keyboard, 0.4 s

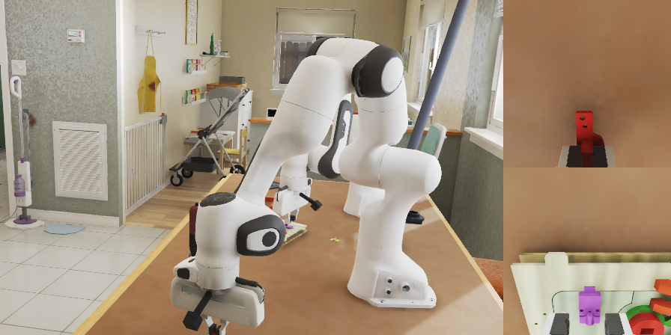R 156 533 1631, 0 100 0, -54 0 -84, 27. L -50 550 932, 1 100 1, -91 1 42, 7. Camera 590, 1 22 98, 100 -4 0

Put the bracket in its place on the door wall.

R> a21 r23 w55 q16 x18 L> a23 r76 w21 e5 x7
